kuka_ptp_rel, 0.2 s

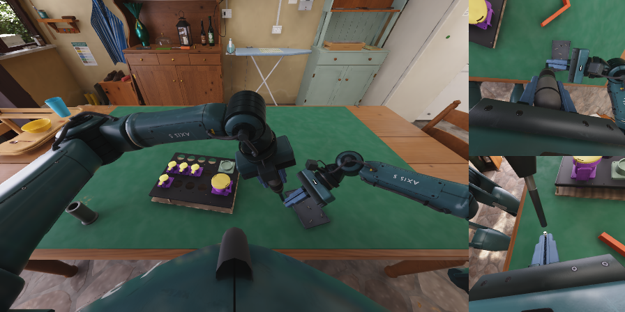R joints 55 64 -76 104 -62 62 -82, 371 -176 76, -19 70 -69, 97 25 0, 2. L joints 82 12 -77 113 -103 81 -78, 350 -99 224, 11 -39 -91, 4 -92 40, 35. Torso joints 367. Base. Head 0 44. Camera 111 0 539, 72 0 -70, 0 -100 0

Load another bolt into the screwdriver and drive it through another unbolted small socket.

R: GRIP(0.0)
L: PTP_REL {A1 -0.60, A2 -0.58, A3 -0.92, A4 -0.25, A5 -1.11, A6 -0.64, A7 0.35}
L: GRIP(25.5)
